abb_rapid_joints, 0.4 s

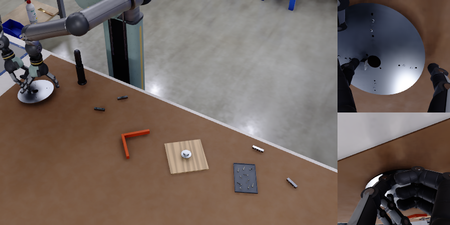R joints 91 56 -124 105 -37 5 -27, 484 -227 21, 8 41 -91, -96 29 5, 0, tips 0 3 144, 23 11 108, 0 11 108, -23 11 108. L joints 88 -14 -115 75 -69 -1 133, 469 -115 32, 9 6 -99, -68 73 -2, 123, tips 0 72 145, 23 -99 132, 0 -69 147, -23 -99 132. Torso joints 722. Base. Camera 1527 1125 1477, -61 -30 -73, -47 88 2
T_ROB_R: MoveAbsJ [90.5,56.5,-124.0,105.2,-36.9,5.3,-26.8], vmax, fine, tool0;
T_ROB_R: g_MoveTo 0.0;
T_ROB_R: Set_thumb [0.0,3.0,144.1];
T_ROB_R: Set_index [23.0,11.1,108.2];
T_ROB_R: Set_middle [0.0,11.1,108.2];
T_ROB_R: Set_ring [-23.0,11.1,108.2];
T_ROB_L: MoveAbsJ [88.0,-13.7,-114.5,74.8,-69.4,-1.0,133.0], vmax, fine, tool0;
T_ROB_L: g_MoveTo 123.2;
T_ROB_L: Set_thumb [0.0,71.6,144.6];
T_ROB_L: Set_index [23.0,-99.2,132.2];
T_ROB_L: Set_middle [0.0,-69.3,146.9];
T_ROB_L: Set_ring [-23.0,-99.1,132.2];
Set_torso [721.8];
Set_base [0.0,0.0,0.0];

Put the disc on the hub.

T_ROB_R: MoveAbsJ [89.1,55.7,-124.4,104.4,-35.8,4.7,-27.1], vmax, fine, tool0;
T_ROB_R: g_MoveTo 14.8;
T_ROB_R: Set_thumb [0.0,-21.2,153.1];
T_ROB_R: Set_index [23.0,11.2,108.1];
T_ROB_R: Set_middle [0.0,11.2,108.1];
T_ROB_R: Set_ring [-23.0,11.2,108.1];
T_ROB_L: MoveAbsJ [87.6,-13.9,-114.8,74.0,-69.1,-1.0,132.6], vmax, fine, tool0;
T_ROB_L: g_MoveTo 123.0;
T_ROB_L: Set_thumb [0.0,71.5,144.6];
T_ROB_L: Set_index [23.0,-102.8,128.5];
T_ROB_L: Set_middle [0.0,-69.9,146.4];
T_ROB_L: Set_ring [-23.0,-102.8,128.6];
Set_torso [720.8];
Set_base [0.0,-0.1,0.0];
